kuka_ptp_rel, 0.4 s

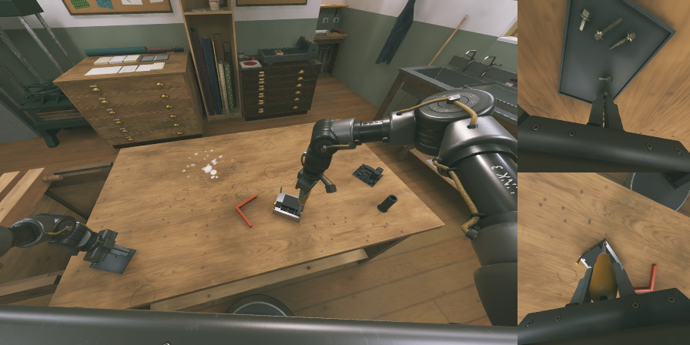R joints 95 19 -119 93 -62 3 116, 534 -170 220, 1 0 -100, -75 66 0, 34. L joints 48 66 -103 60 -35 31 4, 344 589 18, 3 -37 -93, 100 7 0, 4. Torso joints 867. Base. Camera 127 3 801, 66 2 -75, 3 -100 0

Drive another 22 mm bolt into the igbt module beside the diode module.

R: PTP_REL {A1 -0.04, A2 0.21, A3 -0.02, A4 0.18, A5 0.02, A6 -0.14, A7 -0.05}
R: GRIP(0.0)
L: GRIP(0.1)
